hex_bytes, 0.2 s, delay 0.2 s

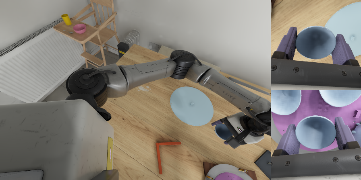R 431 571 -194, 21 97 -12, -43 -2 -90, 66. L 369 467 64, -17 98 -5, -34 -1 94, 66. Base. Camera 635, 0 87 50, 100 0 0

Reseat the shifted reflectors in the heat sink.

7EC8048477F182C7FC6968008008008008008006A2800800800
